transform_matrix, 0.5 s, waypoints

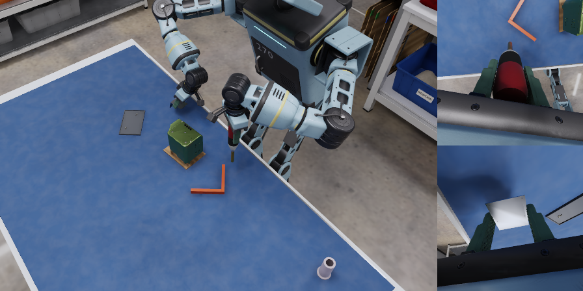R 403 -256 68, 20 -41 -89, 96 28 9, 48. L 488 204 329, 0 0 -100, -34 -94 -1, 37. Base. Camera 1063 826 1329, -40 -48 -78, -78 63 1
right matrix: -0.213 0.956 0.200 0.403 0.869 0.279 -0.409 -0.256 -0.447 0.087 -0.890 0.068; gripper: 0.048
left matrix: 0.939 -0.343 0.004 0.488 -0.343 -0.939 0.004 0.204 0.002 -0.006 -1.000 0.329; gripper: 0.037
base: 0.000 0.000 0.000

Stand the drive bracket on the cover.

right matrix: -0.172 0.973 0.154 0.403 0.981 0.184 -0.065 -0.262 -0.092 0.140 -0.986 0.078; gripper: 0.038
left matrix: 0.939 -0.343 0.004 0.487 -0.343 -0.939 0.005 0.204 0.002 -0.006 -1.000 0.330; gripper: 0.027
